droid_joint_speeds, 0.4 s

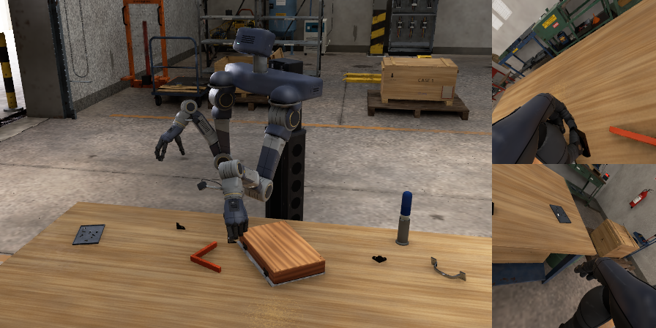R joints 15 5 20 142 21 -114 -22, 321 -282 169, 0 0 -100, 100 0 0, 96, tips 15 -12 123, 21 106 124, 4 106 125, -13 107 122, -28 104 102. L joints 10 33 15 88 -28 -87 27, 519 438 114, 0 0 -100, -51 -86 0, 0, tips 18 -39 106, 19 -51 108, 7 -44 67, -10 -42 59, -22 -41 54. Torso joints 556. Base. Camera 1383 1634 946, -57 -74 -35, -79 62 -1

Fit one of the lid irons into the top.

[0.00, 0.00, 0.00, 0.00, 0.00, 0.00, 0.00, 0.00, 0.000, 0.000, 0.000, 0.000, 0.000, 0.000, 0.000, 0.000, 0.000, 0.000, 0.000, 0.000, 0.000, 0.000, 0.000, 0.33, 0.18, 0.13, -0.15, -0.06, 0.04, -0.11, 1.00, 0.000, 0.000, 0.000, 0.000, 0.000, 0.000, 0.000, 0.000, 0.000, 0.000, 0.000, 0.000, 0.000, 0.000, 0.000, 0.000, 0.000, 0.000, 0.000]
